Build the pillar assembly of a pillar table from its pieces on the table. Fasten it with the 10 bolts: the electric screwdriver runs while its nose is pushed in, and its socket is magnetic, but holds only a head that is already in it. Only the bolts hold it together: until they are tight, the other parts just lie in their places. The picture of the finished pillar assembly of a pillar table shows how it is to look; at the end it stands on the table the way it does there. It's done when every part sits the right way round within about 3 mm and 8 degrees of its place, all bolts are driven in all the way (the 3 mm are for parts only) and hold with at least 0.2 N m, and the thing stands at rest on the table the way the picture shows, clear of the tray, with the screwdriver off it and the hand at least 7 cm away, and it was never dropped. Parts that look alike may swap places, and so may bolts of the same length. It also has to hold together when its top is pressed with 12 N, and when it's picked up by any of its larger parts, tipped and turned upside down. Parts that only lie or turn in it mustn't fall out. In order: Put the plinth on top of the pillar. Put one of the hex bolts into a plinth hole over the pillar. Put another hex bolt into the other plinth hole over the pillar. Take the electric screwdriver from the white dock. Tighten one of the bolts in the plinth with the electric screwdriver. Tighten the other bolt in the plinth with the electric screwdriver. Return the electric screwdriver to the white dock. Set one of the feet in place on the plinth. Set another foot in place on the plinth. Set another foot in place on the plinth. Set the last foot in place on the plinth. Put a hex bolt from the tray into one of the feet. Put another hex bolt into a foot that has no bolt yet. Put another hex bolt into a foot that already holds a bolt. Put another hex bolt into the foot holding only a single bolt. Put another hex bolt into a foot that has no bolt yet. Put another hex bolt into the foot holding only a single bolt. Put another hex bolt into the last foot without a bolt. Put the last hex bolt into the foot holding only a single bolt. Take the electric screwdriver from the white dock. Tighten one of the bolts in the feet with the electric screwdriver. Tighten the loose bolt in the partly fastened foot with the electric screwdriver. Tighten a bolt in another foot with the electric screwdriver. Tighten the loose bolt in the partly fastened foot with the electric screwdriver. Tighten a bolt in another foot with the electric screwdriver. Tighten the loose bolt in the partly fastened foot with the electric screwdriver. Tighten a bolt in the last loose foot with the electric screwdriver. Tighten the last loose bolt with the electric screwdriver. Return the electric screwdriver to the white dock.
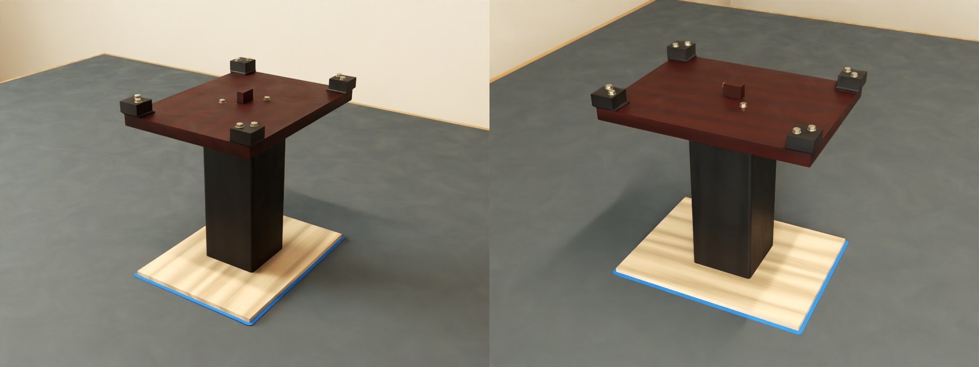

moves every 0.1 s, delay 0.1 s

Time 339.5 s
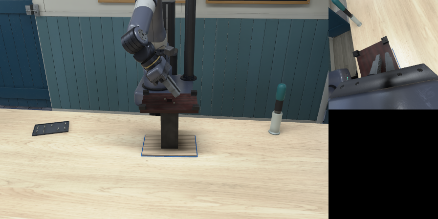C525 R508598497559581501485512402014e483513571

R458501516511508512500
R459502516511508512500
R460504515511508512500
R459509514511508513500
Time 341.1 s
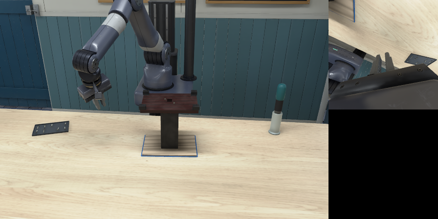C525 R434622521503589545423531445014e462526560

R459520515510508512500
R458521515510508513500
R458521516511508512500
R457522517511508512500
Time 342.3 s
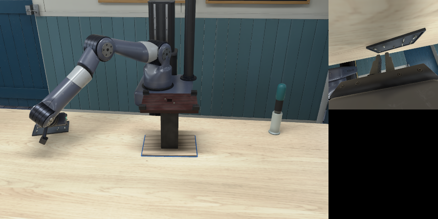C525 R383650538489557582401501485014e434571546

R499503501500500501500
hold
hold
hold
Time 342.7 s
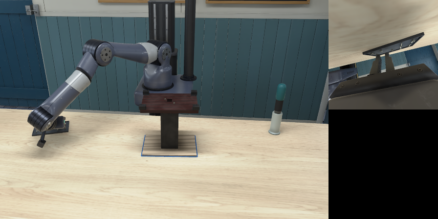C525 R382652539488556582401500486014e433574546

hold
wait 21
R501501501
R501504501
R501505501
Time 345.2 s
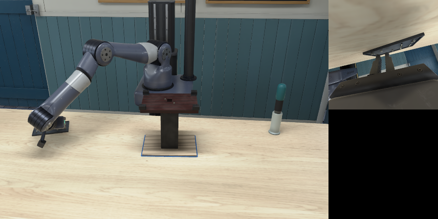C525 R382653539488556582401500486014e433574546

R501505501
R500504501
R500502501
R500501501
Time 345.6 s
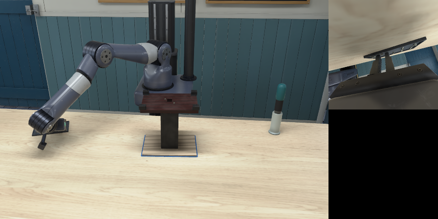C525 R382655539488556582401500486014e433575546

R500500501500500500486
hold
hold
hold
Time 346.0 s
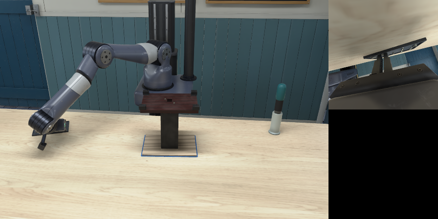C525 R382655539488556582401500486006e433576546

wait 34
R501497501
R501494501
R502488500499500500500
R504483499498500499500
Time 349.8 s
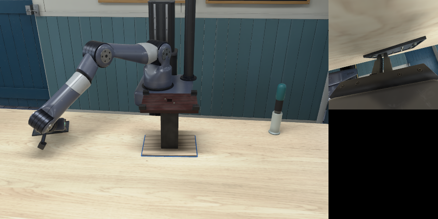C525 R382654539488556582401500486006e433575546

R511480496495499499500
R520479492492499499500
R529476488488499498500
R536475486485499497500
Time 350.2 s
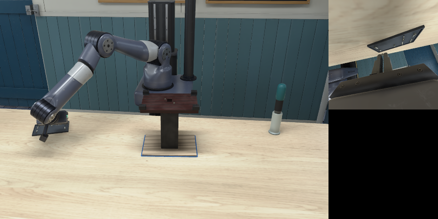C525 R387646537488562578401500485006e436563547

R541476484483499496500
R543478483482499496500
R542478483482499496500
R543475483482499496500
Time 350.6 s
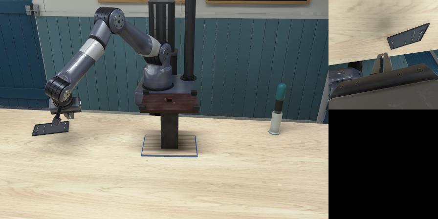C525 R404637530490579560402501482006e447542552

R540476483482499496500
R538477482482499496500
R537478482482499496500
R538479483483499496500
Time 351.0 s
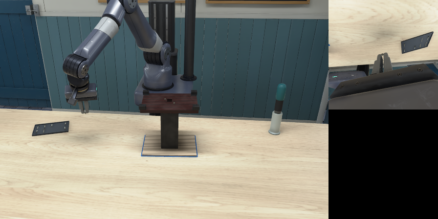C525 R421626522493593536402501480006e459525562

R540479483482499496500
R539479483482498496500
R539479482482498496500
R541479481482499496500
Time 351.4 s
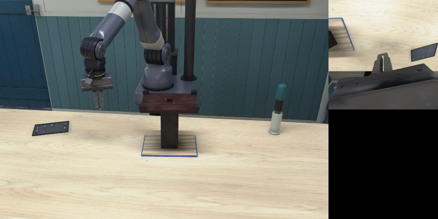C525 R439617514498599510403500477006e469514573

R541479481482499496500
R539480482483498496500
R540480482482498496500
R541480482482498496500
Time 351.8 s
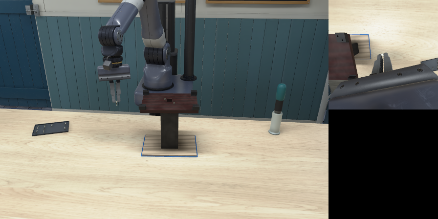C525 R457608505503599483403499475006e478508584

R538482484484499496500
R533486486486499496500
R524493490489499497500
R516498493493499499500
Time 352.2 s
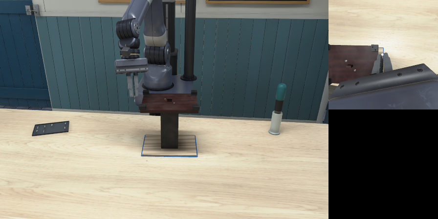C525 R473601498509591460404498473006e483505592

R508502496496499499500
R502504498
R499503500
hold
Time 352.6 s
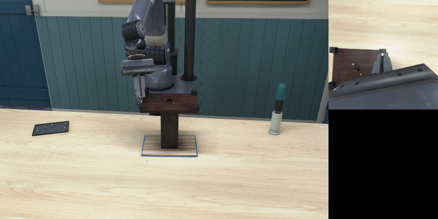C525 R478601496511588454404498472006e484505593

hold
hold
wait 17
R500501500
R501502499
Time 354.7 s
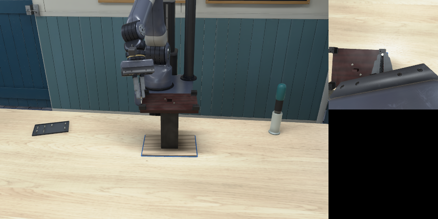C525 R478602496511588454404498472006e484505593

R501502499
R501502500
hold
R500501500
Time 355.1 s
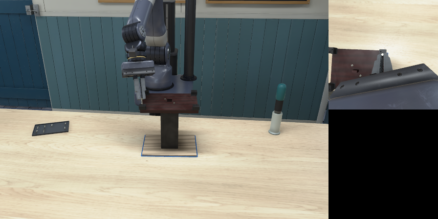C525 R479603495511588454404498472006e484505592

R499501500
R500500501
hold
R499500500
R499500500
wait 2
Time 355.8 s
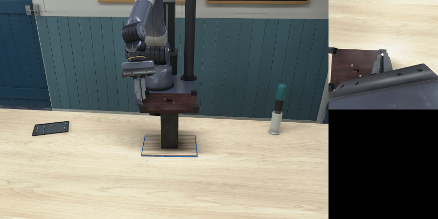C525 R478603495511588454404498472006e484505592

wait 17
R500499500
R500499501
hold
hold
R499500501
hold
hold
R500500500
hold
R499501500
hold
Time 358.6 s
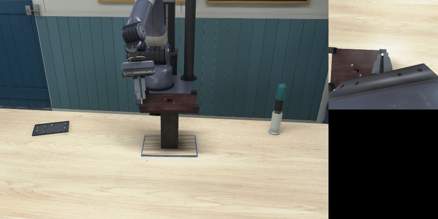C525 R478603495511588454404498472006e484505592

R500500500
R500499500
hold
hold
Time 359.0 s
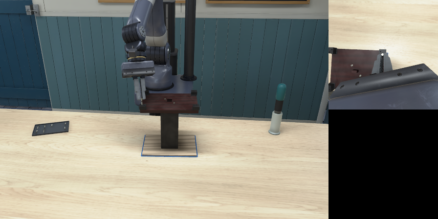C525 R478603495511588454404498472006e484505592

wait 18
R499499501
hold
R500500502
hold
hold
hold
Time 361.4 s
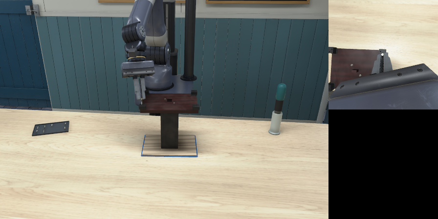C525 R478603495511588454404498472006e484505592

R499501500
hold
R500501501
R500501501
hold
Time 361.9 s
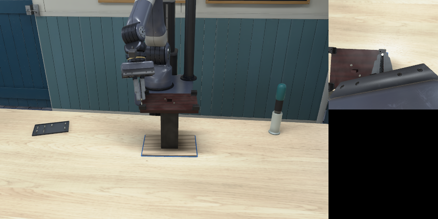C525 R478603495511588454404498472006e484505592

hold
R499500500
hold
R500501501
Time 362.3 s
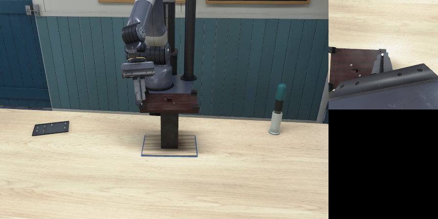C525 R478604495511588454404498472006e484505591

R500501501
R500503501
R500504501
R501504501
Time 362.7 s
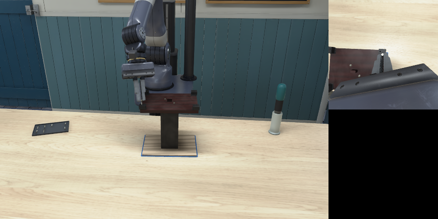C525 R478605496511588454404498472006e484505591

hold
R500501501
hold
hold
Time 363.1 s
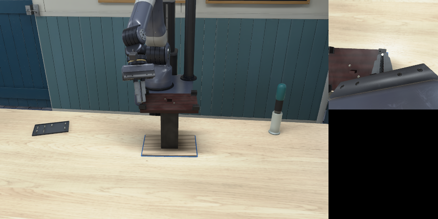C525 R479606496511588454404498472006e484505590

hold
hold
hold
hold
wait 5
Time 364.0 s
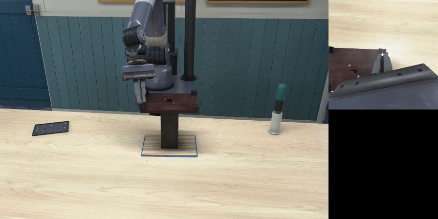C525 R478606496511588454404498472006e484505590

hold
R500499500500500500515
R500499500500500500506
hold
R500500501
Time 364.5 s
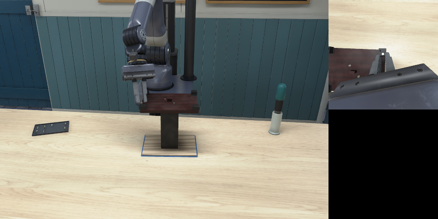C525 R479606496511588454404497472015e484505590

hold
hold
hold
hold
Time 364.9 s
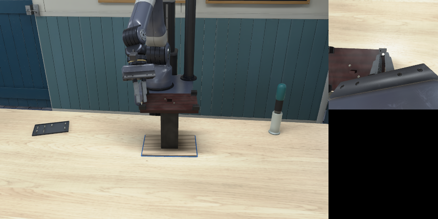C525 R479606496511588454404498472012e484505590

hold
hold
hold
hold
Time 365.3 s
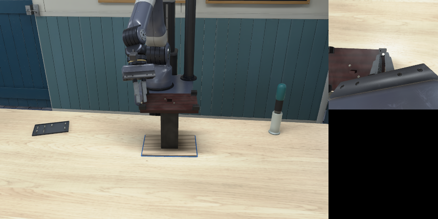C525 R479606496511588454404498472012e484505590

hold
hold
hold
hold
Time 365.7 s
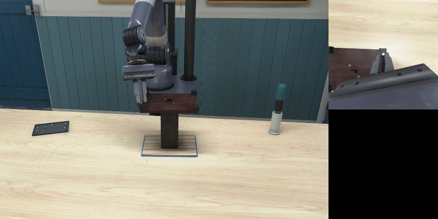C525 R479606496511588454404498472012e484505590

hold
hold
hold
hold
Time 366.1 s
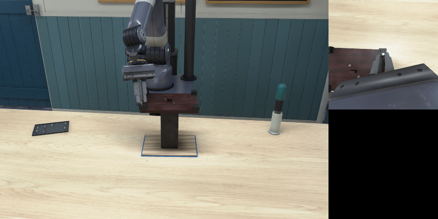C525 R479606496511588454404498472012e484505590

hold
hold
hold
hold
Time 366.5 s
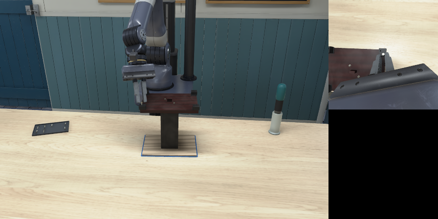C525 R479606496511588454404498472012e484505590

hold
hold
hold
hold
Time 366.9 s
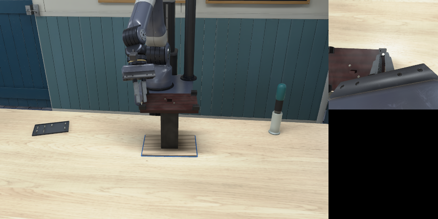C525 R479606496511588454404498472012e484505590

hold
hold
hold
hold
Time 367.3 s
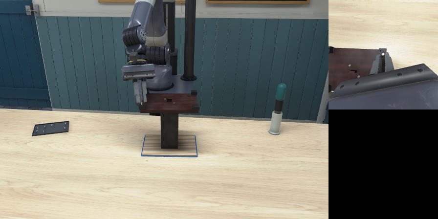C525 R479606496511588454404498472012e484505590

hold
hold
hold
hold
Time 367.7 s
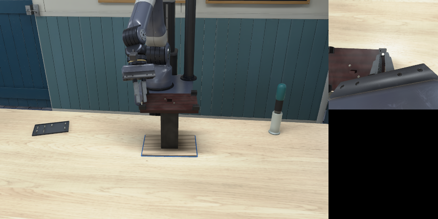C525 R479606496511588454404498472012e484505590

hold
hold
hold
hold
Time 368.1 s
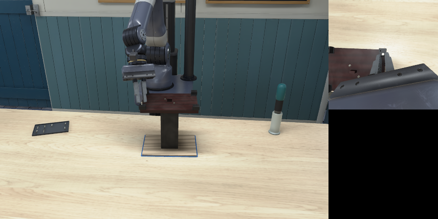C525 R479606496511588454404498472012e484505590

hold
hold
hold
hold
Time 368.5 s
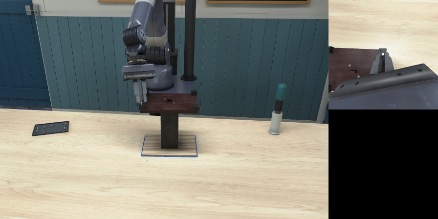C525 R479606496511588454404498472012e484505590

hold
hold
hold
hold
